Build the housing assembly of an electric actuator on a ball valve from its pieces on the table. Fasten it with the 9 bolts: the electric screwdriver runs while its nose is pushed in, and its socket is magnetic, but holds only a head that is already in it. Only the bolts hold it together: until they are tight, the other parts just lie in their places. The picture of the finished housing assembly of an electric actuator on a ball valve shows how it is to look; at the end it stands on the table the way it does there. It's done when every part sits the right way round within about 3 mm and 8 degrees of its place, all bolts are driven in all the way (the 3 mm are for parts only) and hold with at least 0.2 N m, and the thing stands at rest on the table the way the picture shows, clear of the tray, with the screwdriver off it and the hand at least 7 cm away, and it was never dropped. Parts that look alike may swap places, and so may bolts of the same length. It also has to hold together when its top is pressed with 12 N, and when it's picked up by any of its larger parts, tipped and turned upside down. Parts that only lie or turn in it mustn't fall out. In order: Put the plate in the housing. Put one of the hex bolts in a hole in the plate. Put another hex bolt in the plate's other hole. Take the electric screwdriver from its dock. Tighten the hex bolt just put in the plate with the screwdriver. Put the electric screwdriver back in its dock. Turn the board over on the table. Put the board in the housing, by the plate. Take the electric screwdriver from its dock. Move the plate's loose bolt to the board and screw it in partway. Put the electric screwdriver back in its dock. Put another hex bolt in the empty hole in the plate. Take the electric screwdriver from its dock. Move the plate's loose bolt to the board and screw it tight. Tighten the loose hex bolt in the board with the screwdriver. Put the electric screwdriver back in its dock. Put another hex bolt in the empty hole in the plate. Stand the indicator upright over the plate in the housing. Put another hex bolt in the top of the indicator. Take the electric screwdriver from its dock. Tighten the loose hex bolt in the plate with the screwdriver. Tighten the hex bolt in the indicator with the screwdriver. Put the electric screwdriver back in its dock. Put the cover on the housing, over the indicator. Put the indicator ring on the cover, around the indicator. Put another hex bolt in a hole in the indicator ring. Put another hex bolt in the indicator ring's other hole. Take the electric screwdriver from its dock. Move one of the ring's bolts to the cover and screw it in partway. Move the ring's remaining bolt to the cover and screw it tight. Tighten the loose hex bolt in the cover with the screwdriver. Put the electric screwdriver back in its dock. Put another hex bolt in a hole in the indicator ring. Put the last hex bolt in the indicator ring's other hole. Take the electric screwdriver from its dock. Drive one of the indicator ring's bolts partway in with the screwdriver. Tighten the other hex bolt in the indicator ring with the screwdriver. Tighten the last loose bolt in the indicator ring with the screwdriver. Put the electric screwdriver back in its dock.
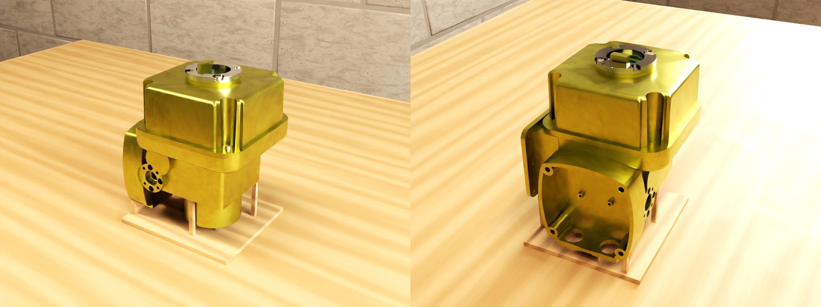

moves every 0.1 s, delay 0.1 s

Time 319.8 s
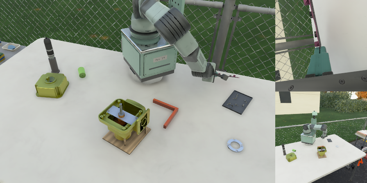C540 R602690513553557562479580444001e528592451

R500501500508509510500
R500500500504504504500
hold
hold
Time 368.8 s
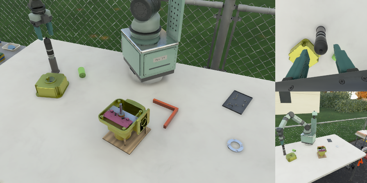C540 R379648538501600500558499581056e444547566

R500519499
R501524500
R500526500
R500529499
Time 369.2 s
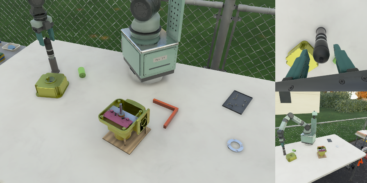C540 R379657538501600500558499581056e440550566

R500524500
R500517500
R499508501
hold
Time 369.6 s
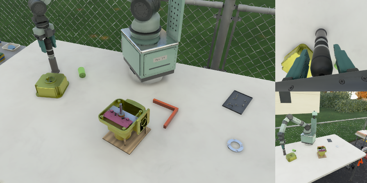C540 R379665538501600500558499581056e436555565

R500502500
hold
hold
hold
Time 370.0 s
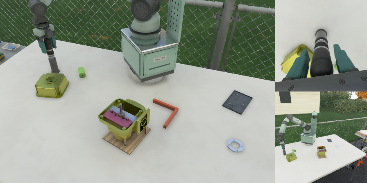C540 R379666538500600500558499581056e436556565

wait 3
R500500500500500500460
R500500500500500500460
R500500500500500500460
R500500500500500500460
R500500500500500500461
hold
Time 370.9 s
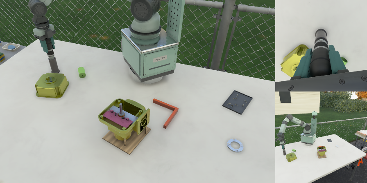C540 R379666538501600500558499581035e436556565

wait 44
R500499500
R499493500
R499485500
R500472500
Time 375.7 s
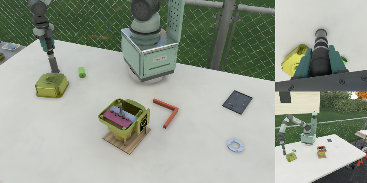C540 R379665538500600500558500581035e436556565

R501461501
R501454500
R501452499500499500500
R503453497500495500500
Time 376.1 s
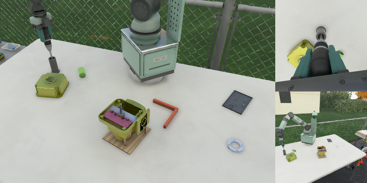C540 R379648538500600500558500581035e442548565

R505453495500491500500
R507454491500486500500
R509455489500483500500
R512458485500481500500
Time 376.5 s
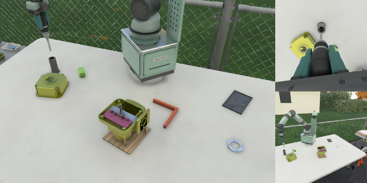C540 R382629535500600500545500589035e450540565

R516463482500480500500
R521472478500481499500
R526479474500481499500
R532487469500482500500
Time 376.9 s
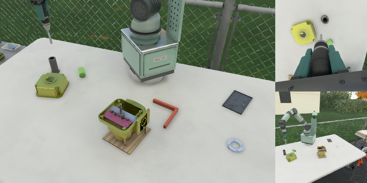C540 R389615527500600500518500598035e458533562

R537495465500482500500e515490497
R539499462500482500500e510494500
R539500461500482500500
R539500460500482500500
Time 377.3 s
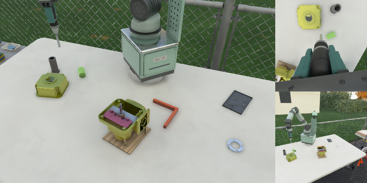C540 R404614512500600501492499600035e464529560

R539500460500482499500e502498496
R539499461500482499500
R539499460499483500500
R539499459499483500500e499498486
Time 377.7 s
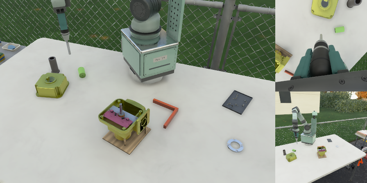C540 R420614495500600501466499594035e466527557

R540499459500483499500
R540498459500484499500
R541497458500486500500
R539498460500488500500
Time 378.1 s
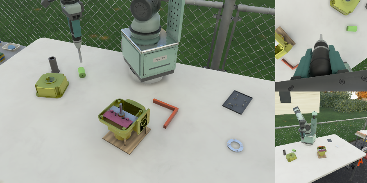C540 R437614478500600501445499584035e465526550

R539499459500490500500
R538500460499492500500
R538500459499493500500
R537500461500494500500
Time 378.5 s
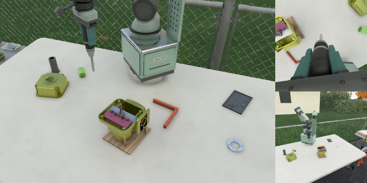C540 R453614461500600501434499575035e464526538

R537499461500495499500
R538499461500494499500
R538498461499494500500
R538498462499494500500
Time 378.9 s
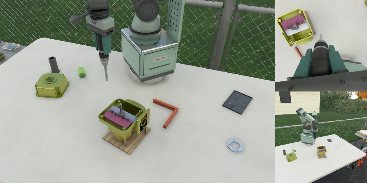C540 R469614444500600501428499569035e462528523

R537498462500494500500
R538499461500494500500
R537501462500495500500
R535509465499495500500
